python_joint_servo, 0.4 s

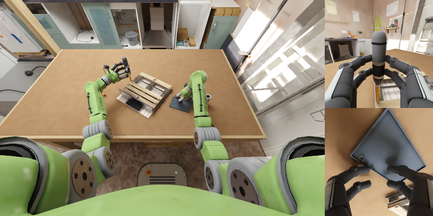R joints -1 7 42 61 53 -125 -67, 594 -151 771, 17 16 -97, -42 91 8, 34, tips 18 -25 131, 18 25 131, -18 25 130, -18 -25 130. L joints 24 19 33 41 110 -75 23, 746 247 935, 77 -64 1, -64 -77 -1, 23, tips 18 19 146, 18 -20 146, -18 -20 146, -18 19 145. Torso joints 608. Base. Head 0 58. Camera 103 1 1440, 53 0 -85, 0 -100 0
right.servo_j([-0.011, 0.125, 0.731, 1.072, 0.931, -2.185, -1.171])
right.gripper.move(0.034)
right.move_thumb(0.018, -0.025, 0.131)
right.move_index(0.018, 0.025, 0.131)
right.move_middle(-0.018, 0.025, 0.130)
right.move_ring(-0.018, -0.025, 0.130)
left.servo_j([0.418, 0.331, 0.569, 0.714, 1.918, -1.307, 0.402])
left.gripper.move(0.023)
left.move_thumb(0.018, 0.019, 0.146)
left.move_index(0.018, -0.020, 0.146)
left.move_middle(-0.018, -0.020, 0.146)
left.move_ring(-0.018, 0.019, 0.145)
torso.move(0.608)
base.move(0.000, 0.000, 0.000)
head.move(0.000, 1.011)

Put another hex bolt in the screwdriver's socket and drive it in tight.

right.servo_j([-0.010, 0.128, 0.727, 1.070, 0.930, -2.179, -1.175])
right.gripper.move(0.035)
right.move_thumb(0.018, -0.025, 0.132)
left.servo_j([0.416, 0.345, 0.553, 0.701, 1.925, -1.305, 0.385])
left.gripper.move(0.008)
left.move_thumb(0.018, -0.011, 0.130)
left.move_index(0.019, 0.025, 0.117)
left.move_middle(-0.018, 0.024, 0.119)
left.move_ring(-0.018, -0.021, 0.122)
